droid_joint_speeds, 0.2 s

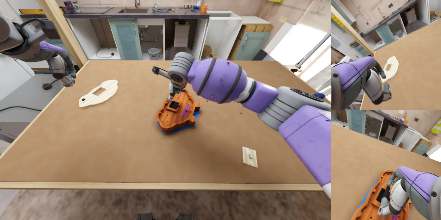R joints 100 25 -74 95 43 -87 88, 586 -31 867, -7 20 -98, 93 -34 -14, 24, tips 16 20 107, 17 73 108, 6 44 66, -10 42 59. L joints 152 72 -107 126 70 -84 73, 483 294 1032, 0 0 -100, -94 -34 0, 8, tips 18 -31 107, 18 -63 108, 7 -43 74, -10 -40 66. Torso joints 375. Base. Head 0 50. Camera 180 0 1250, 64 0 -77, 0 -100 0

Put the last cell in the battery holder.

[0.20, -0.31, -0.43, -0.25, -0.36, -0.30, 0.13, 0.91, 0.000, 0.000, 0.000, 0.000, 0.000, 0.000, 0.000, 0.000, 0.000, 0.000, 0.000, 0.000, 0.00, 0.00, 0.00, 0.00, 0.00, 0.00, 0.00, 0.92, 0.000, 0.000, 0.000, 0.000, 0.000, 0.000, 0.000, 0.000, 0.000, 0.000, 0.000, 0.000, -0.002, 0.000, 0.000, 0.00, 0.00, 0.00]
